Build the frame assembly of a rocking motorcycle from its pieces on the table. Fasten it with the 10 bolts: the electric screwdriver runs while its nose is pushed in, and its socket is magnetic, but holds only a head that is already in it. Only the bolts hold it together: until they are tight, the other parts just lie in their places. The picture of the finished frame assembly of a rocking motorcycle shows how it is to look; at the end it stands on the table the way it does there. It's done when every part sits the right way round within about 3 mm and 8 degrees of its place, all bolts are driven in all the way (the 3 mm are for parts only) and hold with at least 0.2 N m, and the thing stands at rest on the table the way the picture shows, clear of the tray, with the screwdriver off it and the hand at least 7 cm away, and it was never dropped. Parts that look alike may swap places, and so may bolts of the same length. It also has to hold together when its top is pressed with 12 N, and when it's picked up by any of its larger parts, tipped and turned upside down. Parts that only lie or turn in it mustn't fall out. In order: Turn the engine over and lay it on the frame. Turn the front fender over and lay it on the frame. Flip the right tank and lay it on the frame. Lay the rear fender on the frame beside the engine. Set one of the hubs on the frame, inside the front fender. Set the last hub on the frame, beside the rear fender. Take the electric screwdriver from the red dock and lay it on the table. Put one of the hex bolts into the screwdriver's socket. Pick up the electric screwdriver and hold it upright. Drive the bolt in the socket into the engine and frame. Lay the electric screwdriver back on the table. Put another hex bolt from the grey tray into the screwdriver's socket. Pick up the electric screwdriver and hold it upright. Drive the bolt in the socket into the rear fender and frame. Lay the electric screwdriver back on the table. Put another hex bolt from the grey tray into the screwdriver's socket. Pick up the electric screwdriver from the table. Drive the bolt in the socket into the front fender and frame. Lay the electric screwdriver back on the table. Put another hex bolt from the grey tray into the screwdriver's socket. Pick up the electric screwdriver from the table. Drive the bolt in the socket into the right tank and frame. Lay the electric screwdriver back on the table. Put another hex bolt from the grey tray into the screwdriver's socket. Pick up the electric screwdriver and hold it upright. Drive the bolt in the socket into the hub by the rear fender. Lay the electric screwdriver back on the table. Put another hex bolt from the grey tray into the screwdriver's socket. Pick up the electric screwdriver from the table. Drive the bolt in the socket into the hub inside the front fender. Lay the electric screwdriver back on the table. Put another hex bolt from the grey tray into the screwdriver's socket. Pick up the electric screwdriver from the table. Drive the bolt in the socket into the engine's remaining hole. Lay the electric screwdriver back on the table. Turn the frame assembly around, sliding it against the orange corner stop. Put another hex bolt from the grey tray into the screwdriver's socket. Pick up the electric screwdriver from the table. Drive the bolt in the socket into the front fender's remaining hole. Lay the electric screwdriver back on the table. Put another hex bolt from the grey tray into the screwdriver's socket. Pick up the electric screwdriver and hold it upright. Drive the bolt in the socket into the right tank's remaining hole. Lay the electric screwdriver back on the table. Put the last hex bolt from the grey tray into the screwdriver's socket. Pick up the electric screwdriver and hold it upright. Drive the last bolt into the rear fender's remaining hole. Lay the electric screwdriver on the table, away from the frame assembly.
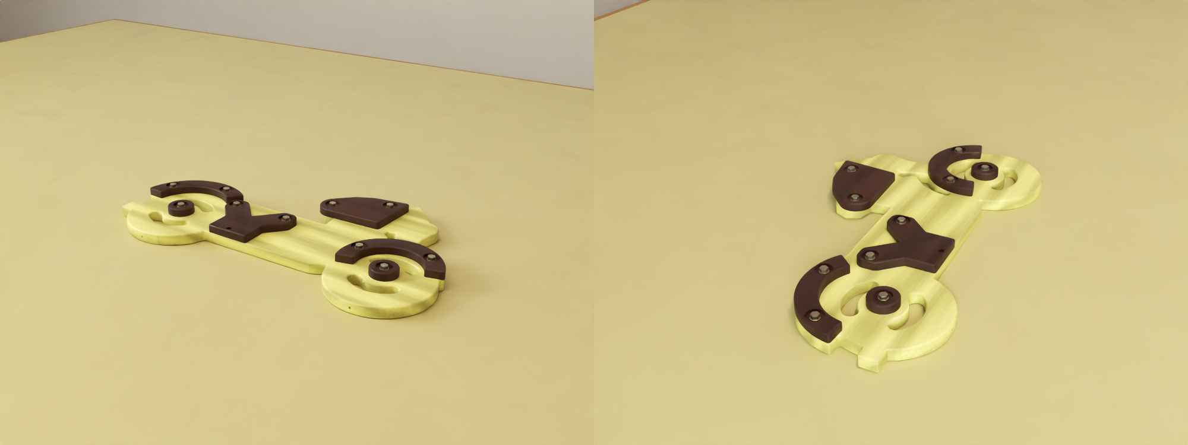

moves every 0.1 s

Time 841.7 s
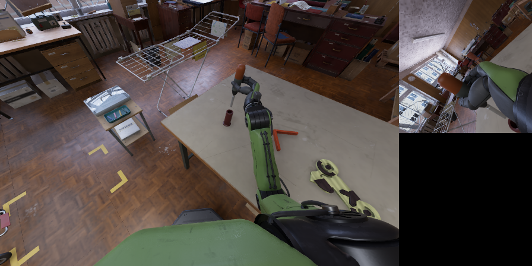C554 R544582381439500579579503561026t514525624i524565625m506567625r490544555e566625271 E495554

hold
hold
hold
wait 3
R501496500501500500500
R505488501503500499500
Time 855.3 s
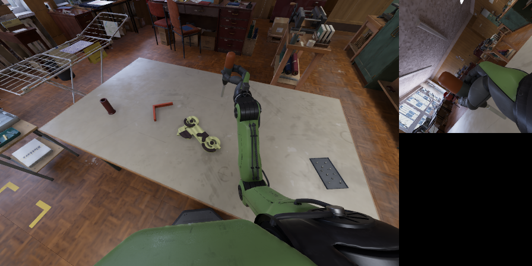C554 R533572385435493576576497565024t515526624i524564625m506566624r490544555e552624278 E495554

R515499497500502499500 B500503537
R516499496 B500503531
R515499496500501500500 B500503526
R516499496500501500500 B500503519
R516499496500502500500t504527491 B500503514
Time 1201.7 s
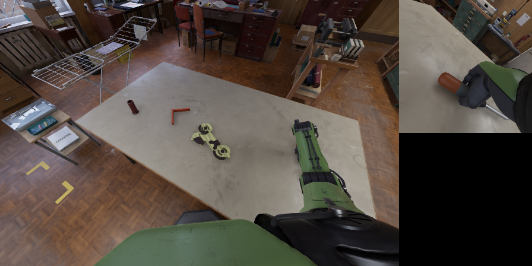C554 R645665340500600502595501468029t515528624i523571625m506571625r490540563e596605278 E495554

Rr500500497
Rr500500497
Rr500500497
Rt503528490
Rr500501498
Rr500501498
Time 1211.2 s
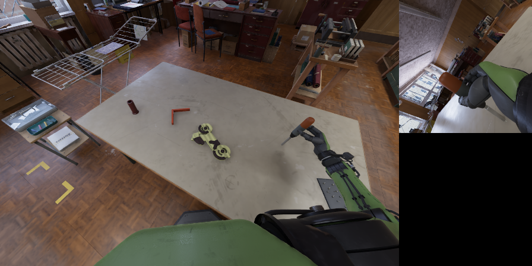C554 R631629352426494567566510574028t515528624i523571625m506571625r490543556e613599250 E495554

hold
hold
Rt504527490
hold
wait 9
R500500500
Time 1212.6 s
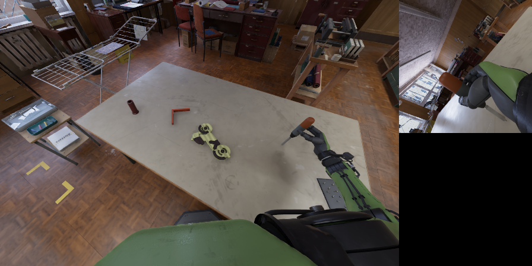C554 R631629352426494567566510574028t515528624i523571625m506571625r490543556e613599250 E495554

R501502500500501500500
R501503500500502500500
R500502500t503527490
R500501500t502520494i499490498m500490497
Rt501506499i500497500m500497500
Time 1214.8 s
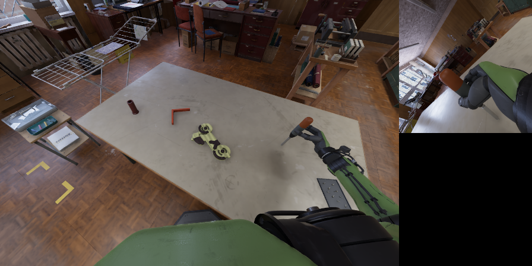C554 R630631354429513569571512570034t515525624i523574625m506574626r490543556e617593246 E495554

R498500502496501496500i500499500
R498500501495501496500i500497500
R498500501495501495500m500500499
R498500501496502495500
R498500502496502496500
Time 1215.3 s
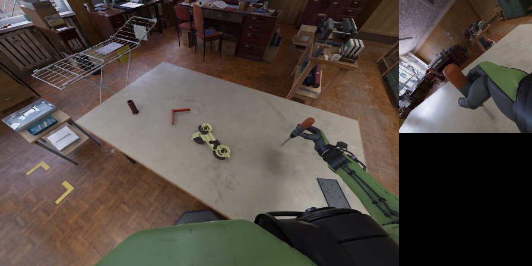C554 R629632355433525570574512567033t515525624i523571625m506574625r490543556e620589244 E495554

R498500502496502496500
R498500502496501496500m500498501
R498500502496501496500
R498501502496502496500m500498500
R498500502496503496500i500499500
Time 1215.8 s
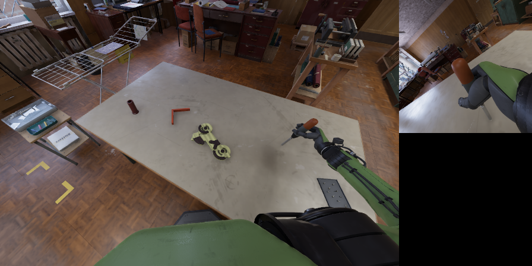C554 R629632356437534570577511563032t515525624i523571625m506572626r490543556e622585244 E495554

R497500501496503496500
R497500501497502496500
hold
R499500500499501499500
Ri501500500r500499502
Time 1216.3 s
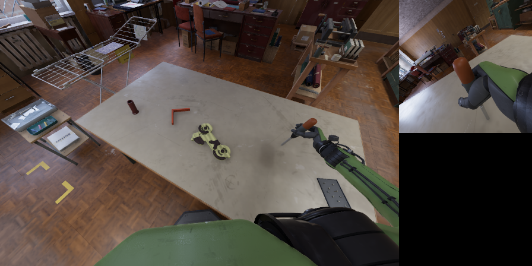C554 R628633357442540570579510560031t515525624i523571625m506571625r490543556e623583244 E495554

Rt500504500m501496500r500497510
R500499500
Rm500496500
Rt500503500m500495500
Rt500503500
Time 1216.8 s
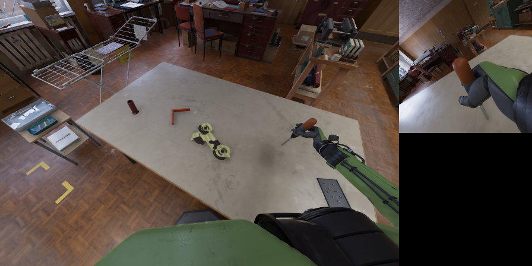C554 R628633357442541570579510560025t515529624i524571625m506567625r490540565e623582244 E495554

Rt500503500m500495500
Rt500503500m500501500
Rt500503500
Rt500503500m500501499
Rt500503500
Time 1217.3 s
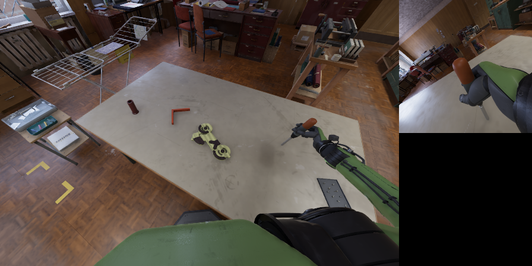C554 R628633357442541570579510560020t515534624i524571625m507567626r490541566e623582244 E495554

R499500500t500503500
Rt500503500
Rt500503500
Rt500503500
Rt500503500
Rt500503500
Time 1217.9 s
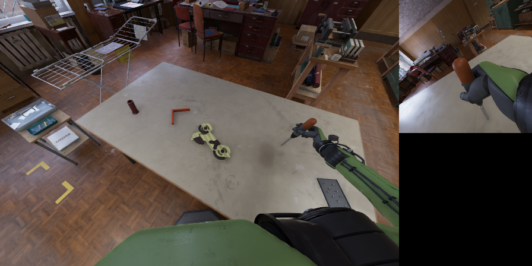C554 R628633357442541571579510560015t515539624i524571625m507567625r490540566e623583244 E495554

Rt500503500
Rt500503500
Rt500505498i499496500m499496499
Rt502515493i499491498m499491497r500500497
Rt503524487i498486496m499486494
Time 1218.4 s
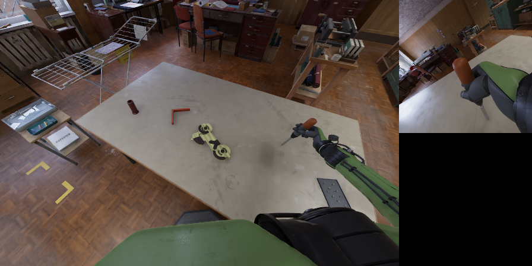C554 R628633357442541570579510560010t515543624i524569625m506566625r490540565e623583244 E495554

Rt503523488m499487494r500500497
R500497500500499500500t502521489i499492498m499488495r500500497
R500494499500497500500t501520490r500500497
R500490499500496500500t500520490
R500488499500495500500r500501497
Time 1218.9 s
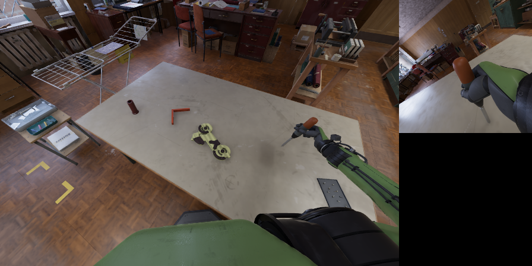C554 R628631356440540569577510563002t517546622i523564623m506562624r490542561e624581244 E495554

R500490499500496500500
R500495499
Rt500520490m500491496r500500498
R499498500t499520490
Rr500500498
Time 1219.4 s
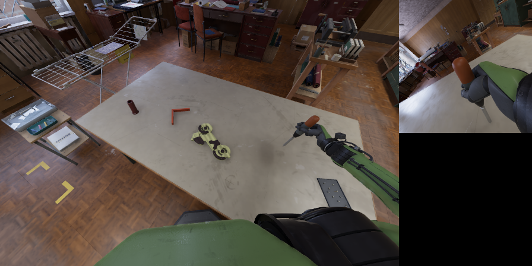C554 R628629356437540566575510565002t517546622i523564623m506561624r490544559e625578245 E495554

hold
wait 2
Rt499520490
hold
Ri500494499
hold
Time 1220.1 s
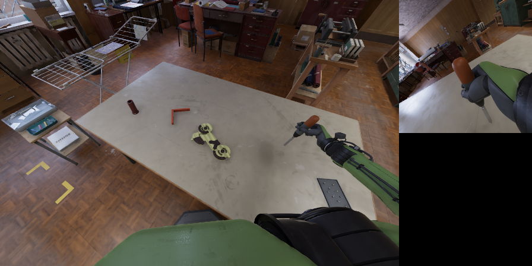C554 R628629356437540566575510565002t516546622i523563623m506561624r490545559e625578245 E495554

Rt498519491
hold
hold
hold
hold
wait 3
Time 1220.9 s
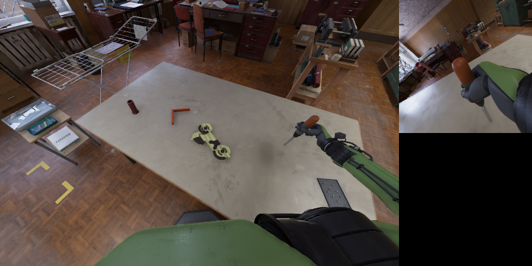C554 R628629356437540566575510565002t516545622i523563624m506561624r490545558e625578245 E495554

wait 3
Rt498520491
hold
hold
Rt498521490
hold
Rt498520490
hold
hold
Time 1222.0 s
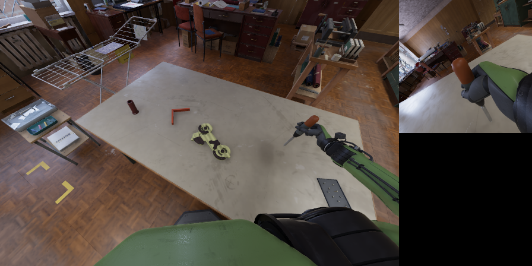C554 R628629356437540566575510565002t515545622i523563624m506561624r490545558e625578245 E495554

hold
hold
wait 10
Rt497519491
hold
hold
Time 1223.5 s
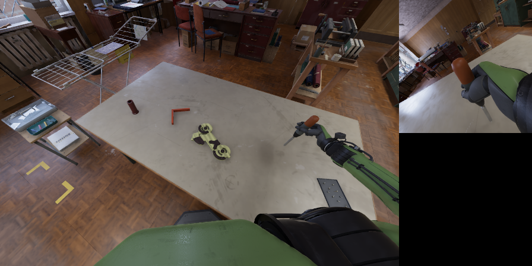C554 R628629356437540566575510565002t515545622i523563624m506561624r490545558e625578245 E495554

hold
hold
hold
hold
hold
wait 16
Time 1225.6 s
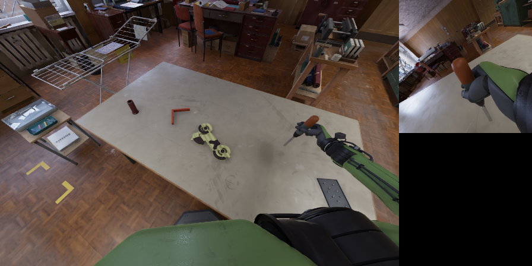C554 R628629356437540566575510565002t515545622i523563624m506561624r490545558e625578245 E495554

hold
hold
hold
hold
hold
Rt497519491
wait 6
Rt496518491
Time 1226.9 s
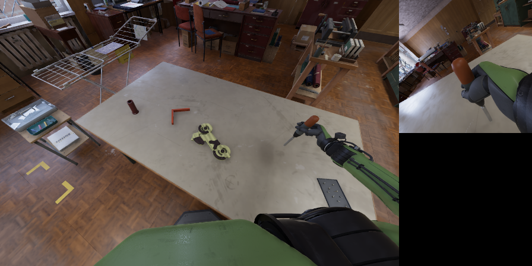C554 R628629356437540566575510565002t515545622i523563624m506561624r490545558e625578245 E495554

hold
hold
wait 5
Rt497519492
R499498500500500499500
R495493501499497498500
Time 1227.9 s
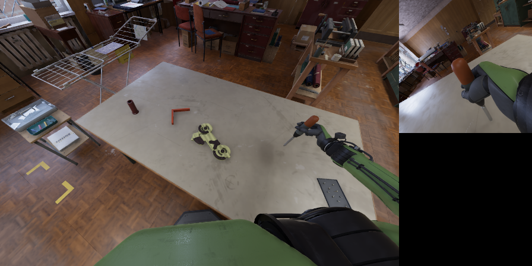C554 R628629356437540566575510565003t514544622i523562623m506561624r490545558e625578245 E495554

R489485502499494496500t498520491
R477482503498490494500
R466483503498487492500
R456489501498486492500
R451495498499487492500
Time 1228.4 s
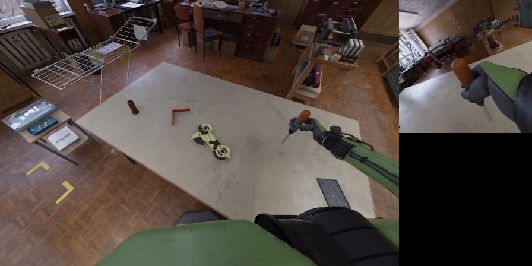C554 R614622357431549553563504578003t514544623i523562623m506561624r490545558e627568247 E495554

R448498495501489491500
R447500492502491491500
R447500489503492492500t498520490
R448500487504494494500
R449499485504495495500t498519491
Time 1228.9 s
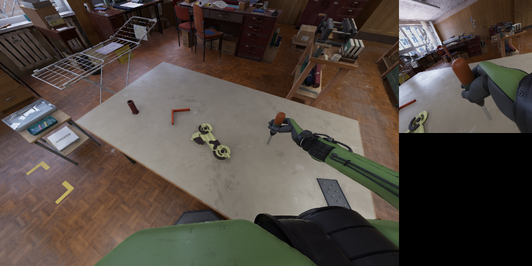C554 R587623352431557545550493586002t514545622i523563623m506561624r490545558e627571245 E495554

R450498483505496497500
R450495481505496497500
R451493480505496498500
R453489478505496498500
R455486477505496498500
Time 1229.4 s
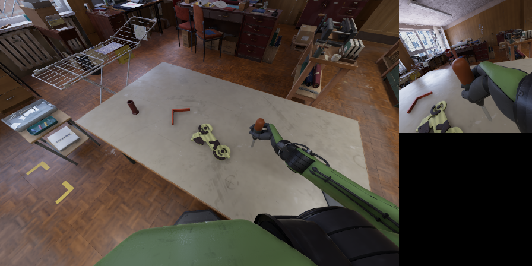C554 R562621342431556545544483588002t514545622i523563623m506561624r490545558e621587237 E495554

R461485478504496498500
R470486481503496498500m500491495
R482490488502497499500
hold
Rm499492496
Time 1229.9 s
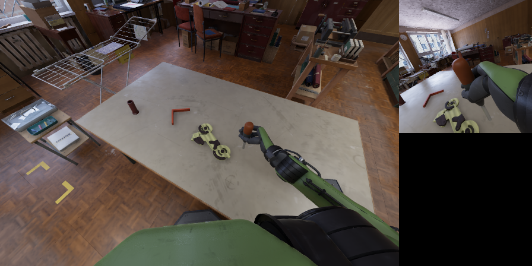C554 R549615334430555545539477589002t514545622i523562623m507560623r490545558e616594232 E495554

hold
hold
hold
hold
R499499500 B500500504
R497498499501499500500 B500500517
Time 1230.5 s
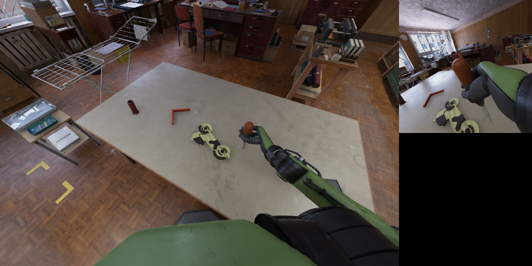C554 R549615334430555545539477589002t514545622i523562623m506561623r490545558e616593232 E495554

R494495497502497500500 B500500536
R490493495502494500500 B500500553
R489492494502493500500 B500500562
R491493495502495500500 B500500565
R495495496501497500500 B500500560
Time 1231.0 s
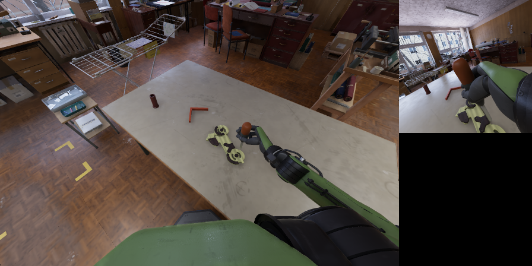C554 R545613331426553541532474591002t514545622i523562623m506561623r490545558e618591232 E495554

R499498499500499500500 B500500549
R503502502499502500500t499518492 B500500532
R508505505499505499500 B500500513
R510506505498507499500
R509505504498506499500t499519491
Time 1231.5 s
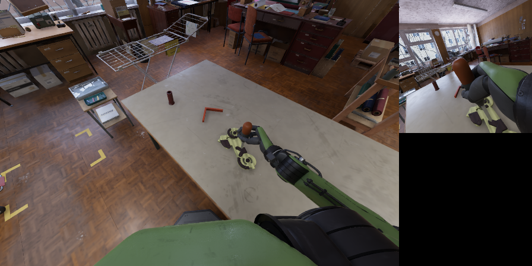C554 R547614333428554543536476590002t514545622i523562623m506560623r490545558e617593232 E495554

R505503503498504499500
R502501502
Rt499518492
hold
R500499499
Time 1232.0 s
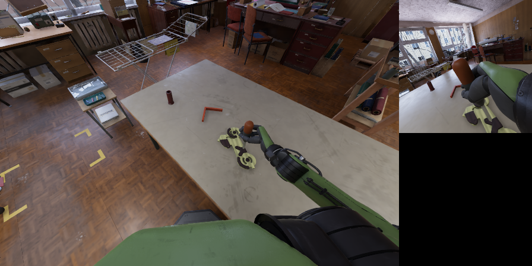C554 R549614334430556545539477589002t514545622i523562623m506560623r490545558e617593233 E495554

Rt499519491
hold
hold
Rt499518492
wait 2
R501500500500501500500t499519491
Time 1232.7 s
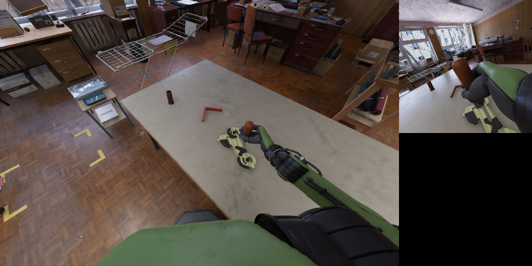C554 R549615334430556545539477589002t514545622i523562623m506560623r490545558e617593233 E495554

R504503502499503502500i499494498e497505498
R506508504498505505500
R509512506497507508500t499518492
R511514507496508509500i500495499
R511516506496509509500
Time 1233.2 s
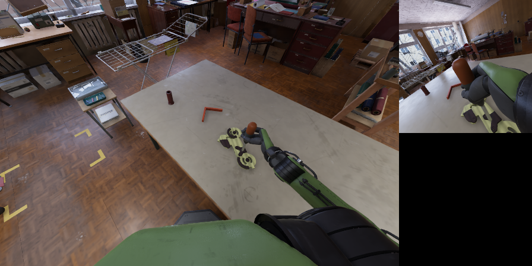C554 R553620337429549550551487585001t514545622i523562623m506560623r490545558e613598230 E495554

R508516505497508508500
R505515502
R502513500500502501500i499495499
R501508499
hold
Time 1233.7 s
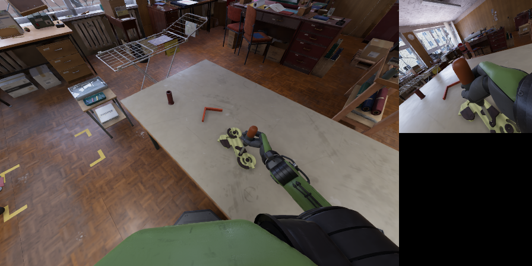C554 R555627338429546554557492582002t514545622i523562623m506560623r490545558e607605227 E495554

hold
hold
hold
hold
hold
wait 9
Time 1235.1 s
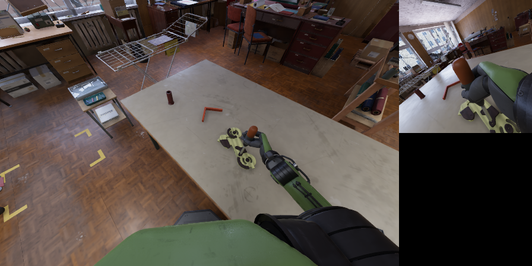C554 R555627338429546554557492582002t514545622i523562623m506560623r490545558e607605227 E495554

hold
hold
hold
hold
hold
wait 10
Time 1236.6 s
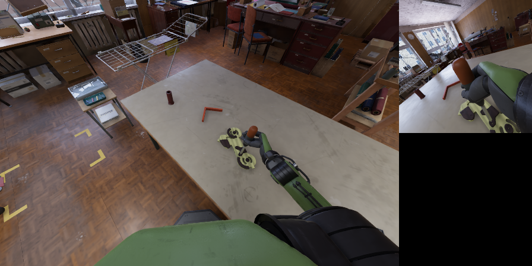C554 R555627338429546554557492582002t514545622i523562623m506560623r490545558e607605227 E495554

hold
hold
hold
R500501499500499500500
R500504498
R500504498
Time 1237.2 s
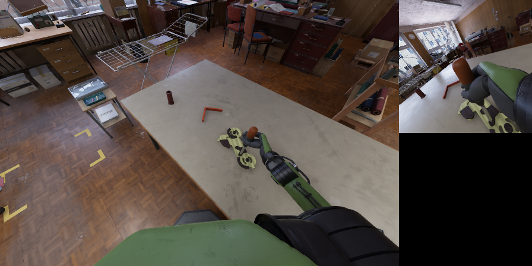C554 R555628337429546553556492582002t514545622i523562623m506560623r490545558e607605226 E495554

hold
R499500499
Rt500518492
hold
hold
hold
hold
hold
hold
hold
Rt499518492
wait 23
R500500500
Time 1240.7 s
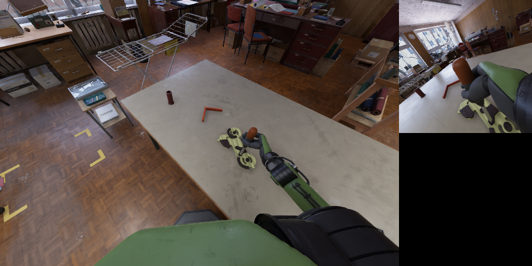C554 R555628337429546553556492582002t515545622i523562623m506560623r490545558e606605226 E495554

R500501500
R500502499
hold
hold
hold
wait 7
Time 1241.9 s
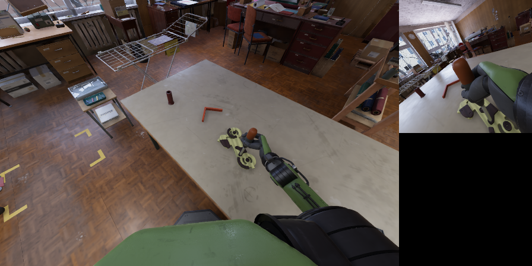C554 R555629337429546553556492582001t515545622i523562623m506560623r490545558e606605226 E495554

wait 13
Ri499494498
hold
hold
Ri500495499
hold
hold
R500501500
R500503500
R500504500500501500500
R499503500
R499502499
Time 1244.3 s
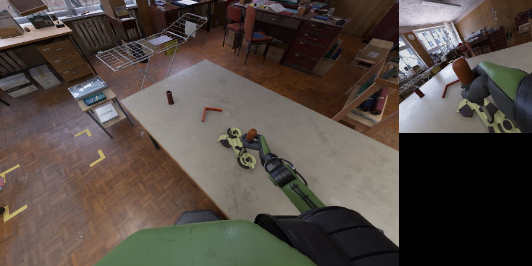C554 R555631337429545554557492582001t515545622i523562623m506560623r490545558e604607225 E495554

R500503499
R501504500
R501504500
R500504500499501500500
R500504500
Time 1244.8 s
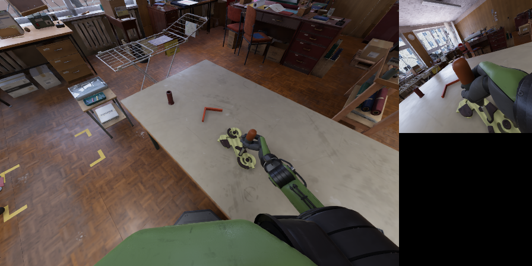C554 R555631337429546554557491582001t515545622i523562623m506560623r490545558e604608225 E495554

hold
R501504500
R501505500
hold
hold
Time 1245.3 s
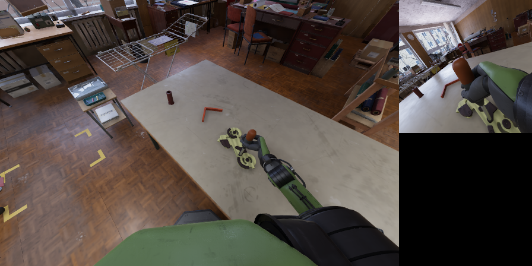C554 R555632337430546554557491582001t515545622i523562623m506560623r490545558e603608225 E495554

R501504500
R501505500
hold
hold
hold
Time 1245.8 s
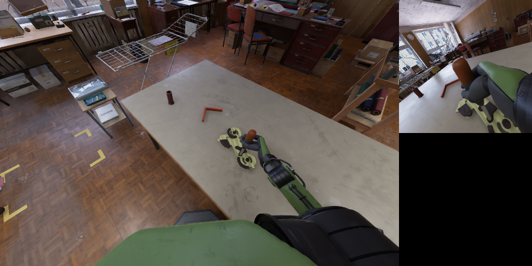C554 R555632337430546554557491581001t515545622i523562623m506560623r490545558e603608225 E495554

R501505500
hold
hold
hold
hold
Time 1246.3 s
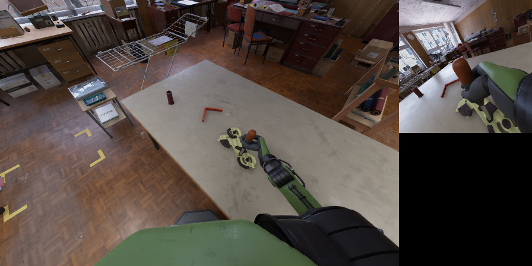C554 R555632337430546554557491581001t515545622i523562623m506560623r490545558e603608224 E495554

R501505500
hold
Rt498518492
hold
hold
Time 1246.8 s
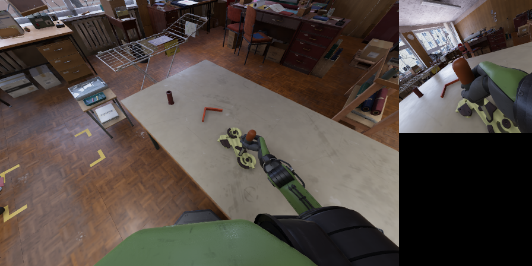C554 R555632337430546554557491581001t515545622i523562623m506560623r490545558e603609224 E495554

R501505500
hold
R501505500499501501500
hold
hold
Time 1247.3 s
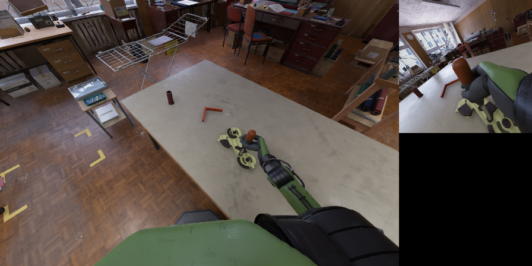C554 R555632337430546555558491581001t515545622i523562623m506560623r490545558e602609224 E495554

R501505500
hold
hold
R501505500
hold
